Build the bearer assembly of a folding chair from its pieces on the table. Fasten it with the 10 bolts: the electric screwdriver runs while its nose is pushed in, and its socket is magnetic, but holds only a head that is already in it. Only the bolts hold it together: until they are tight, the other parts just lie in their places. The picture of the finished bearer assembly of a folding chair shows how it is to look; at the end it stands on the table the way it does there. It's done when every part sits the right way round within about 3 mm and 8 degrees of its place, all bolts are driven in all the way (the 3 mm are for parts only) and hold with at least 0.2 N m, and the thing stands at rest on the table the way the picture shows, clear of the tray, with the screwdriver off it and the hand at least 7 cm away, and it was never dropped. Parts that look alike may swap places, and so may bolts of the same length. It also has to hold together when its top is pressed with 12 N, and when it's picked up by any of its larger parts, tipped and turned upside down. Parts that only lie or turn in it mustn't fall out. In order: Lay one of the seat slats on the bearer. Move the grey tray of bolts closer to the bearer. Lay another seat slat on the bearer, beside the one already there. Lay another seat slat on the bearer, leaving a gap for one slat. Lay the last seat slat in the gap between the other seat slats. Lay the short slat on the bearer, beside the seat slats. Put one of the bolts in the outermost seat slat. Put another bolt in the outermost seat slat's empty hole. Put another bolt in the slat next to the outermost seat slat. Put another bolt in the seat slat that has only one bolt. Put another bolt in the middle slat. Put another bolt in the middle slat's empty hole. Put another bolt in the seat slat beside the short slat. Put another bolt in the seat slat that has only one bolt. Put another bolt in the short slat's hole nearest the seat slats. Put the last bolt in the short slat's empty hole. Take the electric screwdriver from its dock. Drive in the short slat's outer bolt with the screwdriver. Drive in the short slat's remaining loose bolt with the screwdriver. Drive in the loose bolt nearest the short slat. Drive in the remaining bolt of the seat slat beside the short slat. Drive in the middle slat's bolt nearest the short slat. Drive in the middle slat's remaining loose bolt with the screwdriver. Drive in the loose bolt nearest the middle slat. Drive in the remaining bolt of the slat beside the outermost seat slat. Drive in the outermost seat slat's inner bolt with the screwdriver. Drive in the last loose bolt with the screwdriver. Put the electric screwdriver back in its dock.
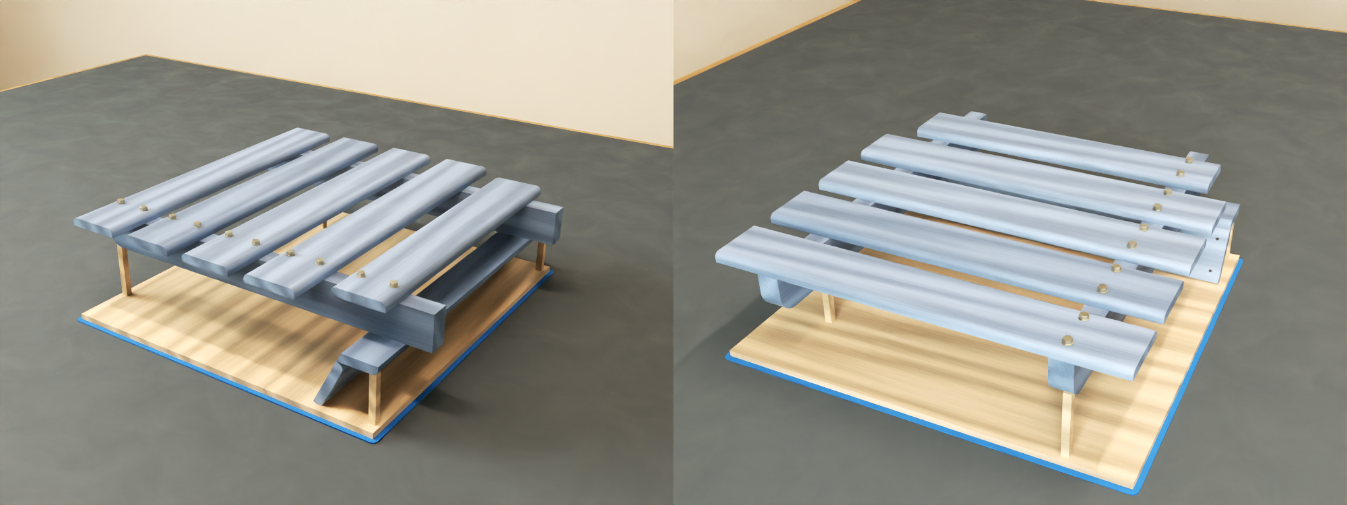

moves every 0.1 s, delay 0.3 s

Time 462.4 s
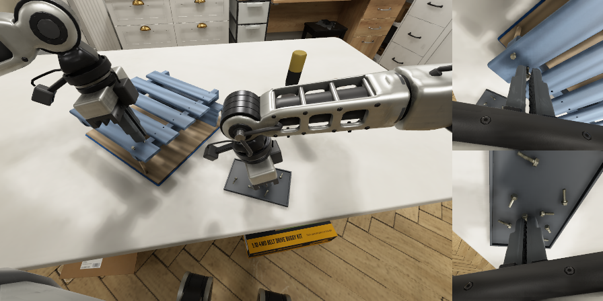C549 R523600309533594504487500599002e574530292 L454575322521598501493500600006e383535283 E511549

L500500500
L500501500
L500502500
L500503500
L500503500
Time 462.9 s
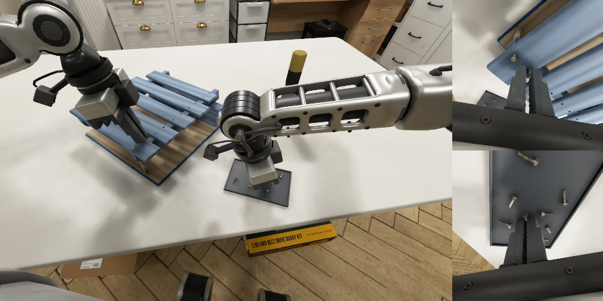C549 R523600309533594504487500599002e574530292 L454576322521598501493501600006e383536283 E511549

L500503500
L500503500
L500503500
L500503500
L500504500500500501500
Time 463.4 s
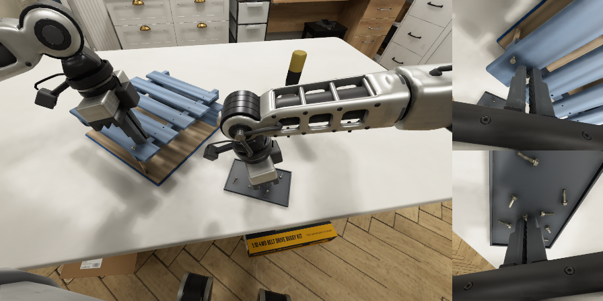C549 R523600309533594504487500599002e574530292 L454577322521598501493501600006e383536283 E511549

hold
hold
hold
L500503500
hold
R500500500 L500500501500500500500
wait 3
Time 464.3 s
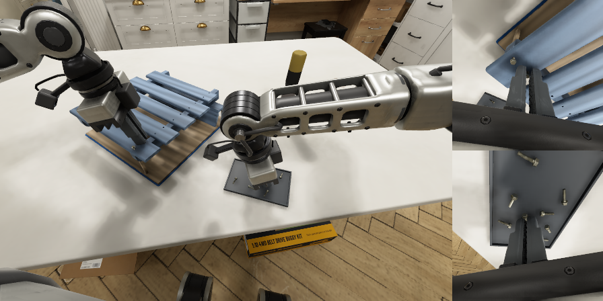C549 R523600309533594504487500599002e574530292 L453577322520598501494500600006e383536283 E511549

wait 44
R499496501500500501500
R498487502500500503500 L500500500
R497483504499501508500
R494484508498501513500
R492488511497501516500 L500500500500500500514
R490492512497501517500 L500500500500500500506
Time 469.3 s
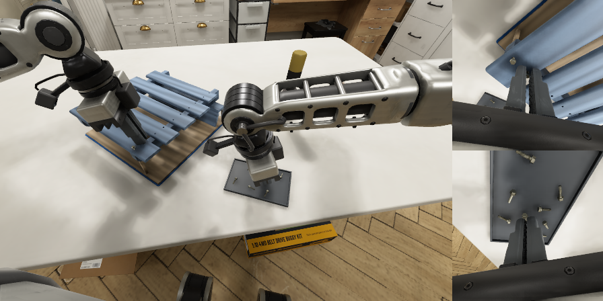C549 R523596309530595504487499599002e575529292 L453577322521598501493500600006e383536283 E511549

R490495513498501518500
R490495513498501518500
R491494513498501518500
R491493512498501518500
R491493512498501518500 L500496500
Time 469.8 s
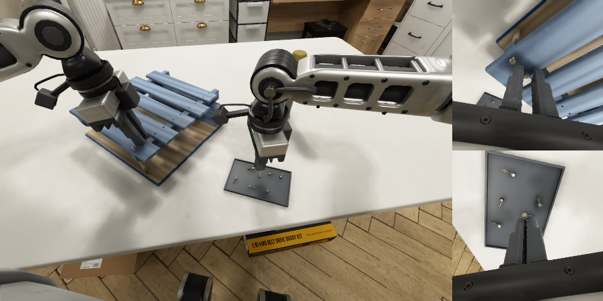C549 R518591316497600499489500599002e586531287 L453577322521598501493500600012e383536283 E511549

R490493512498501518500 L500489500
R491493512498501518500 L500484500
R491492512498501518500 L500483500
R491492512498501519500 L502482500
R491493512498501518500 L506481502
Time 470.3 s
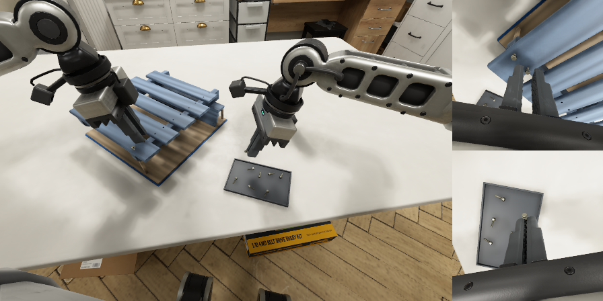C549 R513587322467594496491501600002e591536284 L453574322521598501493500600012e383535283 E511549

R492493512499501518500 L516483505500500499500
R492492512499501518500 L530489510500500497500
R492492512498501518500 L542494513500500496500
R492492512498501518500 L546498514500500496500
R493492512499501518500 L547499514500500496500
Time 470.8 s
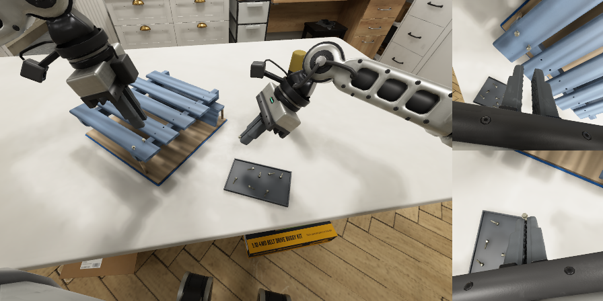C549 R509583328438578495492501600002e594545281 L458565324522598501493500600012e386534287 E511549

R493491512499502518500 L547498514501500495500e532500526
R494492510499501515500e495514498 L547497513501500495500
R496494507499501511500 L546497513501500495500
R498495505500501507500 L545500512501500495500
L542507512500500496500
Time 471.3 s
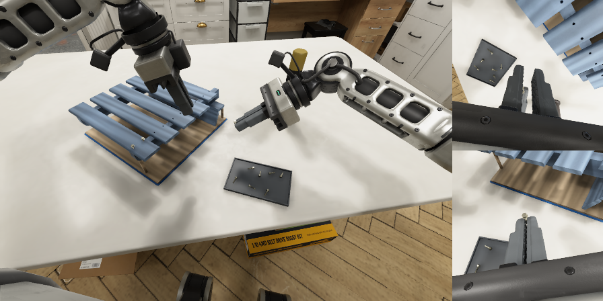C549 R505577335416554495494501600002e593553279 L483562331529596502494500600012e402533303 E511549

L532511510500500497500
L517515505
R499500500 L505514502
L500507501501500499500
L500502500
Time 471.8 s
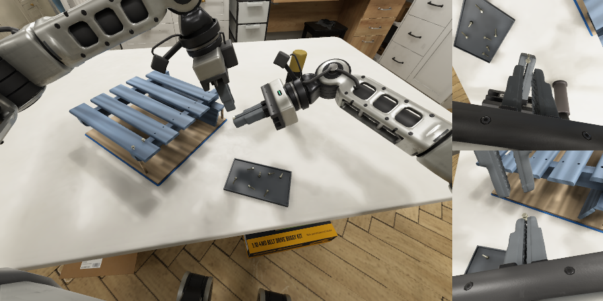C549 R505577336412547495495501600002e591557278 L504567336535594501494501600012e419536312 E511549

hold
hold
hold
hold
hold
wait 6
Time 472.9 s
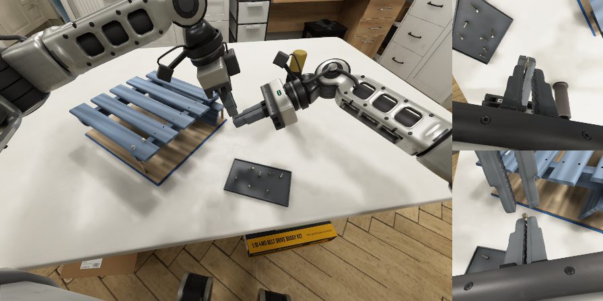C549 R504577336412547495495501600002e591557278 L504569337536593502494500600012e419538312 E511549

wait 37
L500506499
L500511499
L500512499
L500508500
L500504500
hold
hold
L500500500500500500488
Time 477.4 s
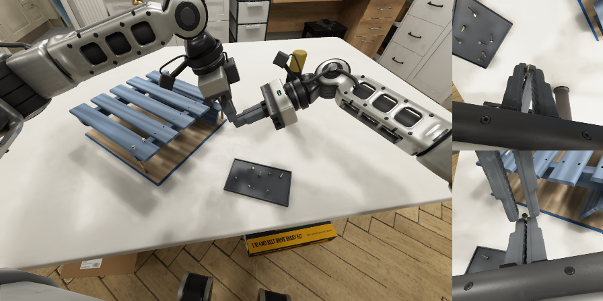C549 R504577336412547495495501600002e591557278 L504573336536593502494500600012e418540311 E511549

hold
hold
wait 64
R500500500500500500514
R500500500500500500506
hold
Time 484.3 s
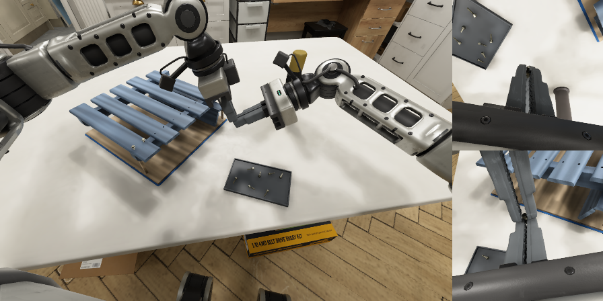C549 R504577336412547495495501600002e591557278 L504574336536593502494500600006e418540311 E511549

hold
hold
R507500500500500499500 L497494500
R517501499500500498500 L492485499
R519502497500502494500 L479484496
R515505493500505488500 L463491494
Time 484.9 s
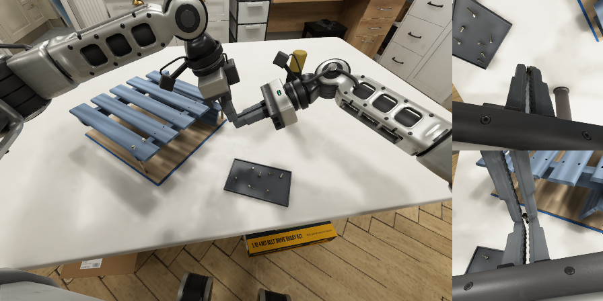C549 R504577336412547495495501600006e591557278 L504574336536593502494500600006e418540311 E511549

R507506489500506484500 L452497492499500500500
R503507488500506483500 L450499491
R502507488500506483500 L450500492
R502507488499507483500 L450500492
R501507487499507483500 L450501492
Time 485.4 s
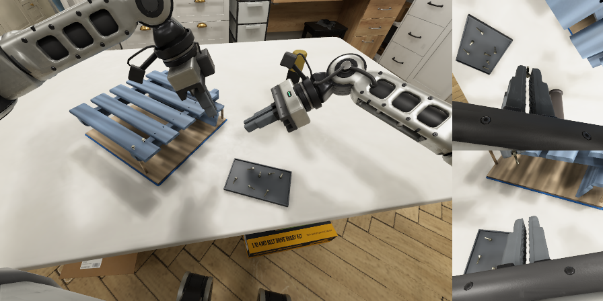C549 R511579334420560500501501600006e598552276 L490568334536593502494500600006e406538305 E511549

R501507487498507483500 L451503492
R501506487498506483500 L464509494
R502505487497506483500 L480515497
R503505487497507483500 L493513499
R503505487497507484500 L498506500
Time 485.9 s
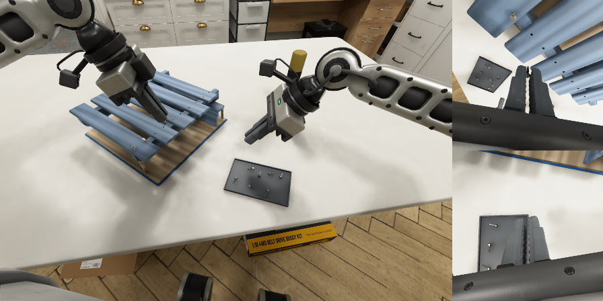C549 R512583326446584507515501599006e599541279 L461569330536593502494500600006e385537286 E511549

R503505486496506484500 L500501500
R504505486495506483500
R504504486495507483500
R504503486496507484500 L500500500
R504503486495507484500
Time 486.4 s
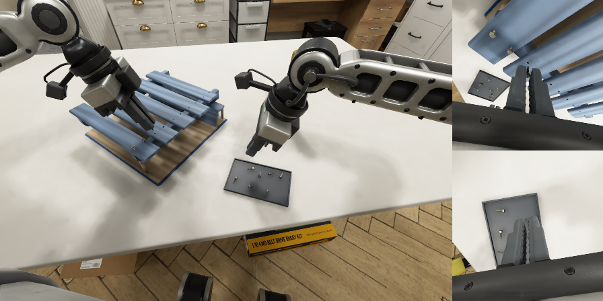C549 R513585320471595507525501597006e593534283 L458573329536593502494501600006e383537284 E511549

R503503485494506484500
R503504485493506484500e475489510
R502504486493507484500
R502504486494507485500
R502506485493506486500
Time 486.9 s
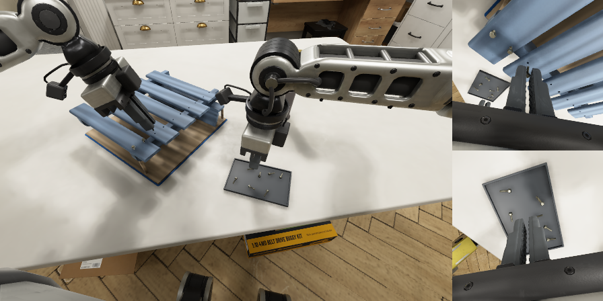C549 R515588311504600498538500592006e580527290 L458573329536593502494501600006e383537284 E511549

R501508488494505489500
R500512492496503492500
R500510497
R500505499499500499500
L500500500
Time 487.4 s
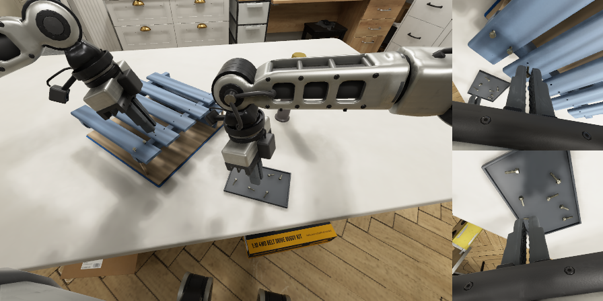C549 R516593304527595485549500587006e569529293 L458575329536593502494500600006e383538283 E511549

hold
hold
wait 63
R500504500500501500500 L500503500
R500510500 L501506499
R500513500 L501507499
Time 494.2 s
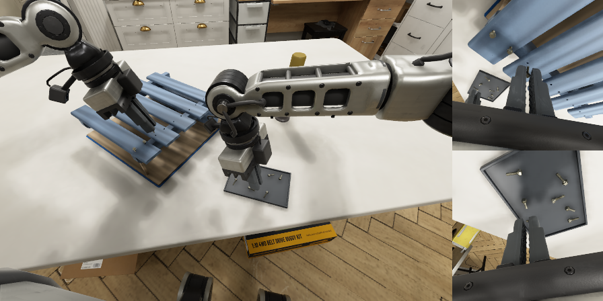C549 R516595304529594483549500587006e569530293 L458575329536593502494501600006e383538283 E511549

R500512500 L501506500
R500510500 L500503500
R500508500
R500505499
hold
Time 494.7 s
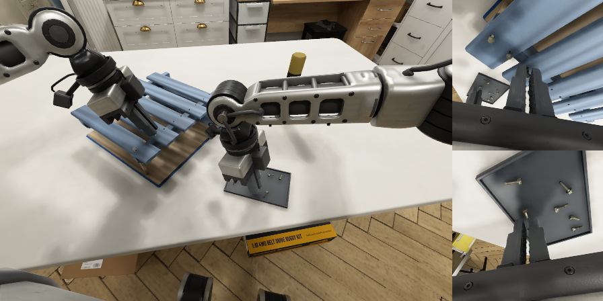C549 R516600304529594483550501587006e568532293 L458578329536593502494501600006e383538283 E511549

R500501500500501500500
R500501500500501500497
hold
hold
hold
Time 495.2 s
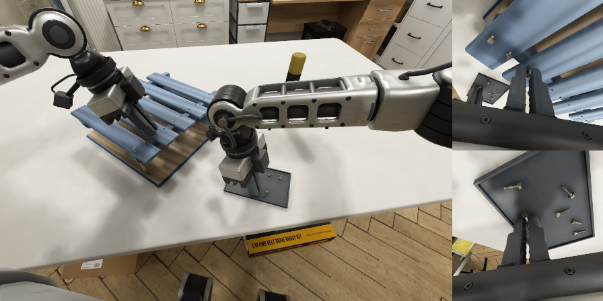C549 R516601304529594483550500586004e568533293 L458578329536593502494500600006e383538283 E511549

hold
R500501499500500500497
hold
hold
hold
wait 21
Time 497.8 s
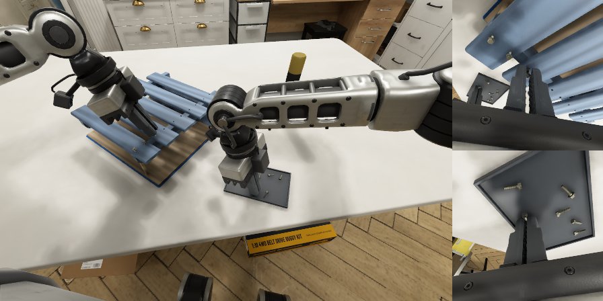C549 R516601304529594483550500586002e568533293 L458578329536593502494500600006e383538283 E511549

hold
hold
hold
hold
hold
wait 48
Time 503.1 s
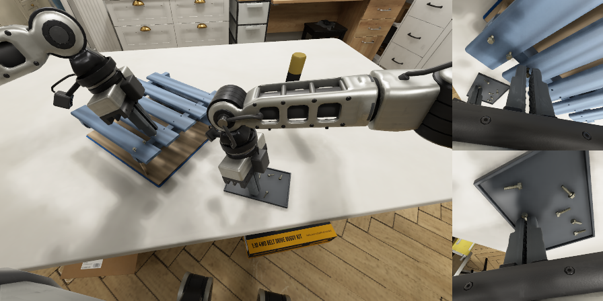C549 R516601304529594483550500586002e568533293 L458578329536593502494500600006e383538283 E511549

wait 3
R500497500500499501500 L500501500
R499489503501498503500 L500503500
R497482507503497506500 L500504501
R496483511506496511500
R496487514507494514500 L500501500500500500514
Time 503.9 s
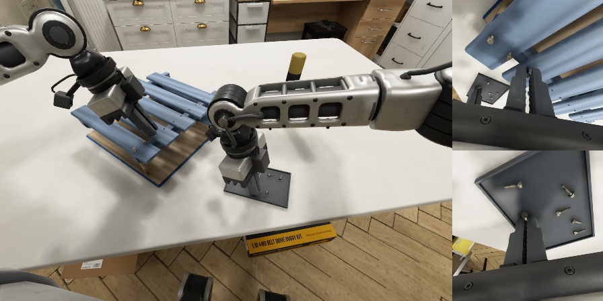C549 R516599304527595484549500587001e569532293 L458578329536593502494501600006e383539283 E511549

R495490516507493516500 L500501500500500500506
R494492517507493517500
R494494516507493517500
R494494515506493517500
R494494515506493517500
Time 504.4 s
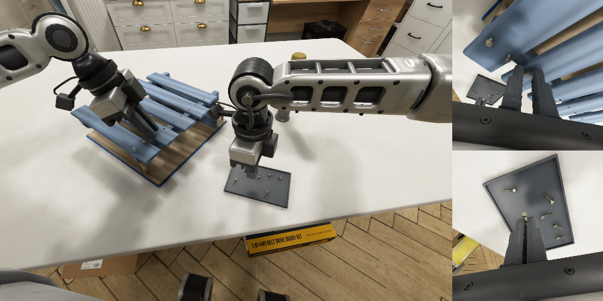C549 R514593311507600496540501591002e577530291 L458579329536593502494501600012e383539283 E511549

R494494515505493517500 L500497500
R494493514505493517500 L499490500
R494493514504493518500 L499484500
R494493514504493518500 L500483500
R495493514504493518500 L501482502
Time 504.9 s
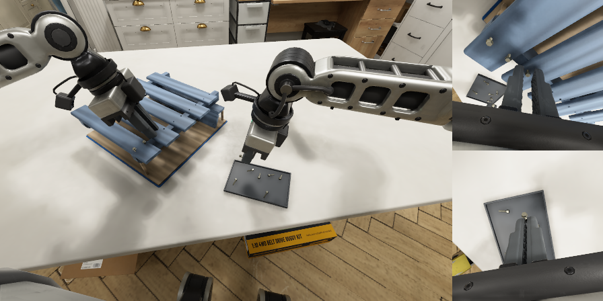C549 R510589320472596507527501596002e591535285 L458577329536593502494501600012e383538283 E511549

R495492514503493517500 L503481506
R495491514502493517500 L508482514500500501500
R494491513502492518500 L515490528
R495492512502493518500 L521497539500500502500
R495492512501493518500 L524500543
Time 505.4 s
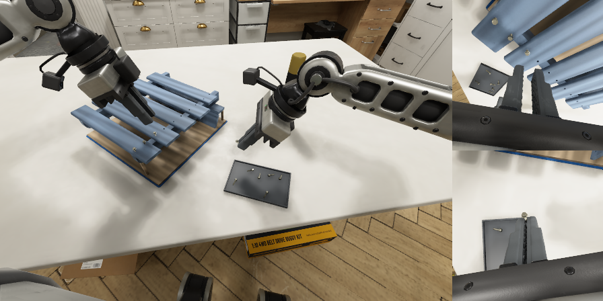C549 R508584327443582507513501599002e596544280 L459567332536593502494501600012e386537288 E511549

R495491513501493518500 L527500540501500502500
R495491512500493518500 L533499535501500503500e540494530
R496492511500494516500 L540499523500500503500
R497494508500495512500 L544497503500499503500
R498496505500497508500 L544496485501499503500
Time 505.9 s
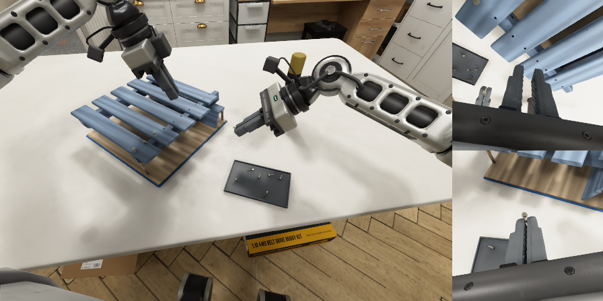C549 R506580333421561500501501600002e596552278 L471566350533594501494501600012e401538302 E511549

R499498502500499504500 L541494474501500502500
L539496469500500502500
L537500468500500502500
L531506472
L518513483e508503502
